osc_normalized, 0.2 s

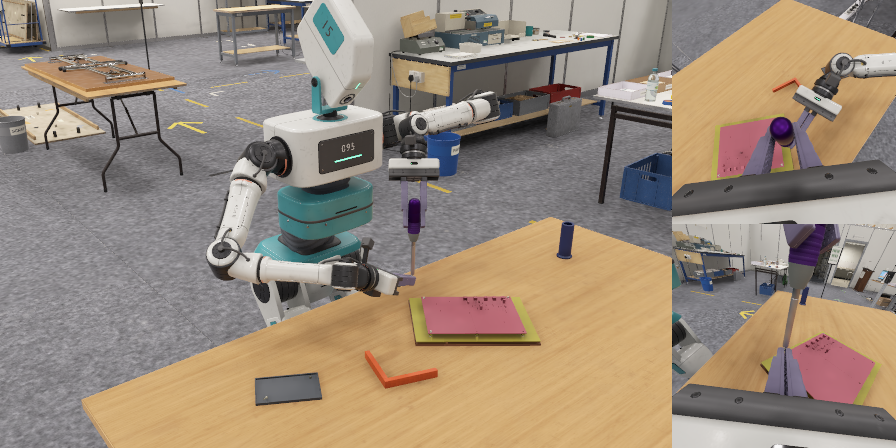R 430 -28 113, -8 92 -38, 100 9 0, 2. L 435 -21 276, 43 -39 -82, -67 -74 0, 32. Base. Camera 1537 -1152 925, -72 57 -38, 63 78 -2

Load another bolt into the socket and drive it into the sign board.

[0.000, 0.000, 0.000, 0.000, 0.000, 0.000, 1.00, 0.002, 0.005, 0.003, -0.001, -0.002, 0.187, 1.00, 0.000, 0.000, 0.000]
